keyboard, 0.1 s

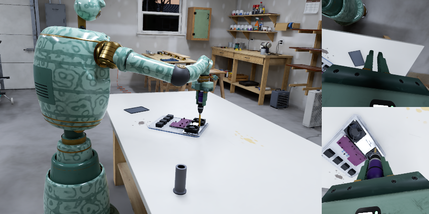R 231 388 1420, 0 100 0, 70 0 -71, 32. L -374 305 1834, 0 100 0, -24 0 97, 13. Base. Camera 557, 1 28 96, 100 -4 0

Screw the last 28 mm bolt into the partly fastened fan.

R> x32
